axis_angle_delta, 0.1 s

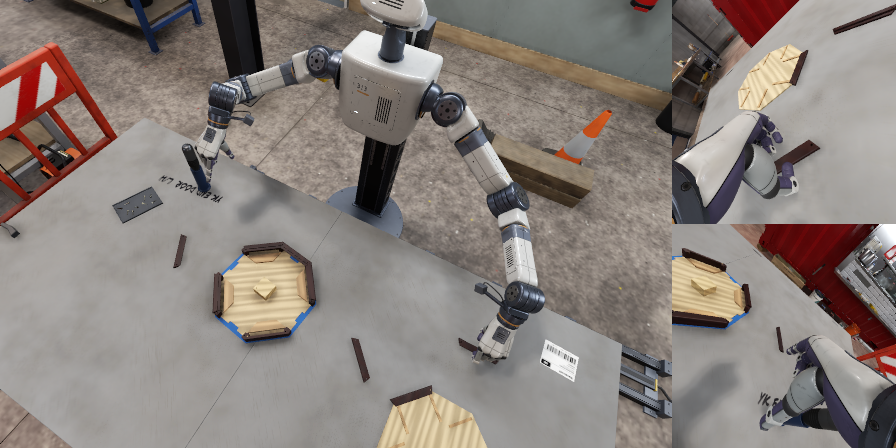R 520 -349 202, 0 0 -100, 100 0 0, 72, tips 15 -12 123, 15 106 124, 6 44 74, -10 40 66, -21 39 60. L 589 600 29, 0 -1 -100, -100 1 0, 19, tips 17 -23 106, 17 -71 107, 6 -43 74, -10 -41 66, -21 -39 60. Base. Camera 1018 304 1048, -49 -22 -84, -48 88 5

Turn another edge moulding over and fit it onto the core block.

right position: 0.0 0.0 0.0; gripper: 7.2; thumb: 0.0 0.0 0.0; index: 0.0 0.0 0.0; middle: -0.1 0.0 0.0; ring: 0.0 0.0 0.0; little: 0.0 0.0 0.0
left position: -0.1 0.3 -2.5; rotation: 0.92 -0.09 0.39 0.5; gripper: 1.9; thumb: 0.0 0.0 0.0; index: 0.0 0.0 0.0; middle: 0.0 0.0 -0.1; ring: 0.0 0.0 0.0; little: 0.0 0.0 0.0
